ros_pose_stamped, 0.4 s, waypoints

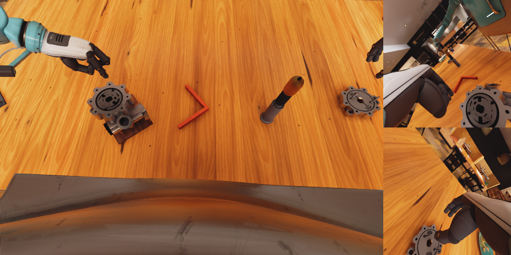R 525 -521 175, -8 -14 -99, 99 -8 -7, 50, tips 15 14 124, 21 79 125, 4 79 125. L 445 256 193, 4 -32 -95, -10 94 -32, 0, tips 21 -44 80, 17 -47 124, 6 -44 74. Base. Head 3 66. Camera 123 3 591, 40 2 -92, 4 -100 0
right_pose: {position: {x: 0.5255, y: -0.5211, z: 0.1751}, orientation: {x: 0.730, y: 0.679, z: -0.075, w: 0.024}}
right_gripper: {position: 0.0499}
right_thumb: {thumb_x: 0.0151, thumb_y: 0.0144, thumb_z: 0.1242}
right_index: {index_x: 0.0211, index_y: 0.0793, index_z: 0.1253}
right_middle: {middle_x: 0.0042, middle_y: 0.0793, middle_z: 0.1253}
left_pose: {position: {x: 0.4453, y: 0.2562, z: 0.1930}, orientation: {x: -0.051, y: 0.985, z: -0.163, w: 0.012}}
left_gripper: {position: 0.0000}
left_thumb: {thumb_x: 0.0205, thumb_y: -0.0442, thumb_z: 0.0801}
left_index: {index_x: 0.0172, index_y: -0.0474, index_z: 0.1244}
left_middle: {middle_x: 0.0063, middle_y: -0.0437, middle_z: 0.0741}
base: {forward: 0.0000, left: 0.0000, turn_left: 0.000}
head: {pan: 0.044, tilt: 1.159}

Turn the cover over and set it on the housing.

right_pose: {position: {x: 0.5255, y: -0.5776, z: 0.1361}, orientation: {x: 0.861, y: 0.504, z: -0.065, w: -0.017}}
right_gripper: {position: 0.0503}
right_thumb: {thumb_x: 0.0152, thumb_y: 0.0146, thumb_z: 0.1243}
right_index: {index_x: 0.0211, index_y: 0.0795, index_z: 0.1253}
right_middle: {middle_x: 0.0043, middle_y: 0.0795, middle_z: 0.1255}
left_pose: {position: {x: 0.4452, y: 0.2562, z: 0.1930}, orientation: {x: -0.051, y: 0.985, z: -0.163, w: 0.012}}
left_thumb: {thumb_x: 0.0205, thumb_y: -0.0443, thumb_z: 0.0802}
left_index: {index_x: 0.0172, index_y: -0.0470, index_z: 0.1244}
left_middle: {middle_x: 0.0063, middle_y: -0.0432, middle_z: 0.0740}
